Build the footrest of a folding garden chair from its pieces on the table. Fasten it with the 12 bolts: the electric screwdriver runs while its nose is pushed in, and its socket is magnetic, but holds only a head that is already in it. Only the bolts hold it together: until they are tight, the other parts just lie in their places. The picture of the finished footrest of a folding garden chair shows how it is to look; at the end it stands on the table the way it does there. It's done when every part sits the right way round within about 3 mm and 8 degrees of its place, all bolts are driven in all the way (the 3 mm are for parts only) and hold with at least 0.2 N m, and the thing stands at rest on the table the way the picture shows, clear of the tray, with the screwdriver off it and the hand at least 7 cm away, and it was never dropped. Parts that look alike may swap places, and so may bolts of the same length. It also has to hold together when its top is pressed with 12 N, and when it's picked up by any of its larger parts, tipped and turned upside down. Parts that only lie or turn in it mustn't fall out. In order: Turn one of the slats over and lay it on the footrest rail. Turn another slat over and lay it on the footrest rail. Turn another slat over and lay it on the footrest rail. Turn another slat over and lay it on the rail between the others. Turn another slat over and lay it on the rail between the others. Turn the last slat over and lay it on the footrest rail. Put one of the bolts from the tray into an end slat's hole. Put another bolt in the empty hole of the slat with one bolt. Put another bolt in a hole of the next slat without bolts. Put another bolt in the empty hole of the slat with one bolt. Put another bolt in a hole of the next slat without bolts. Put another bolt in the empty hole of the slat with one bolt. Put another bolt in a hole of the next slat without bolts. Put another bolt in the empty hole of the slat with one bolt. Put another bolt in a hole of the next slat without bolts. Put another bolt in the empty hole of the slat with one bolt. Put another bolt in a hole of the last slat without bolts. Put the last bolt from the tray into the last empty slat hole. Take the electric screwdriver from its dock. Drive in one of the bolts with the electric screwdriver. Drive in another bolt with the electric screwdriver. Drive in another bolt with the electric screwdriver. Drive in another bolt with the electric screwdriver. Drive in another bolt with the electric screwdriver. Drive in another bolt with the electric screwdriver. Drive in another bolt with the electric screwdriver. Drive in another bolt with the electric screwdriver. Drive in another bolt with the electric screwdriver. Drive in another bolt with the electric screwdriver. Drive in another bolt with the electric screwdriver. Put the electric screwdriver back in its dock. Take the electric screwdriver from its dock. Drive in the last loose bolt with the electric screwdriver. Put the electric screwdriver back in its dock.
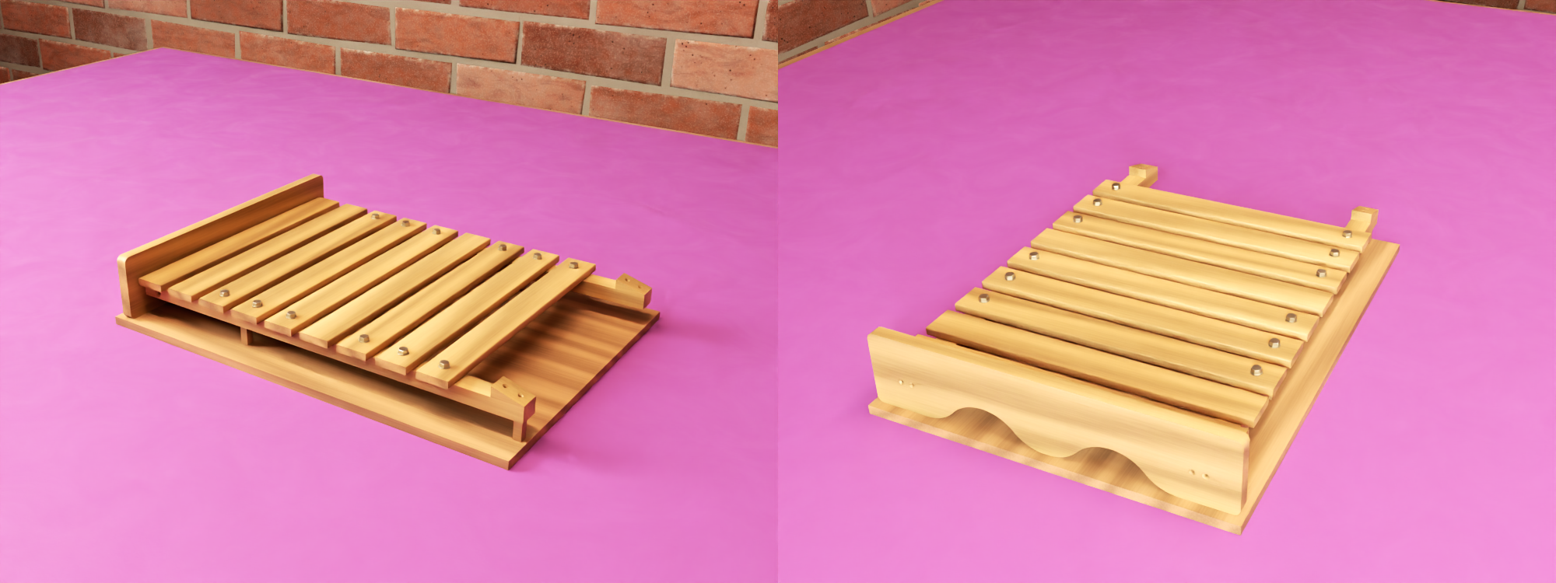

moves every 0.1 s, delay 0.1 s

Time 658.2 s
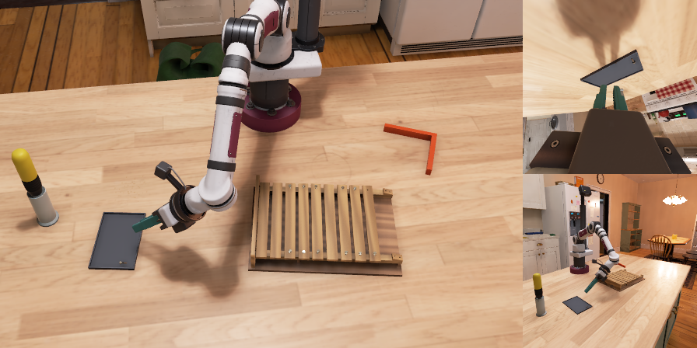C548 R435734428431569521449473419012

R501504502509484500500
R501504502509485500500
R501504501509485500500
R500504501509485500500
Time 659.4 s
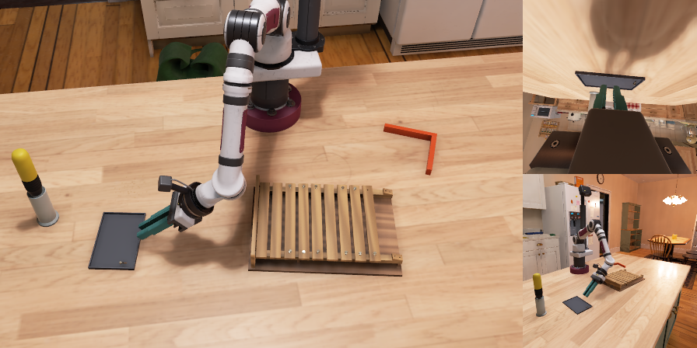C548 R435740428424565503497501400012

hold
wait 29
R499499500
R498499499499502500500
R498498498498504500500
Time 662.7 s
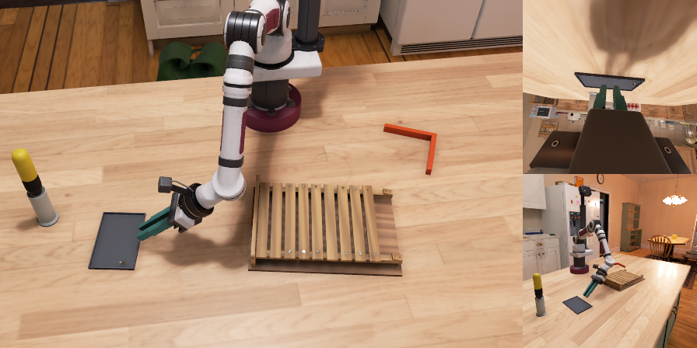C548 R434740428424565503497501400012

R498498497496506500500
R498498497495509500500
R497497498493512500500
R497498499492514500500
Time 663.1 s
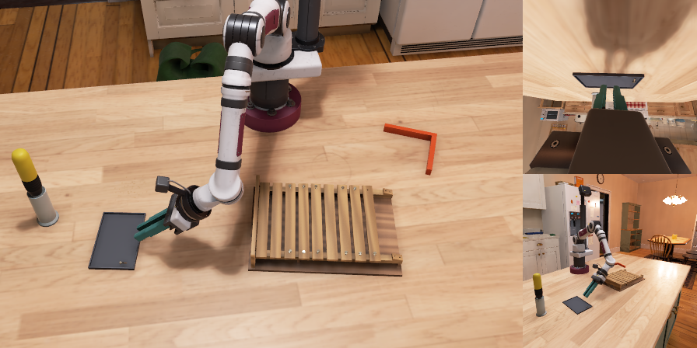C548 R433740427425565507487496401012

R497498499491515500500
R498498499491515500500
R498498498491516500500
R498498498491516500500
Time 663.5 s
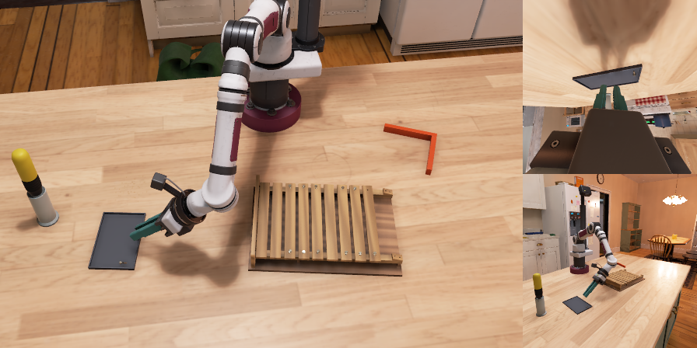C548 R432739427427567515466483408012

R498498498490515500500
R498498498490515500500
R499498498491516500500
R499498498491516500500
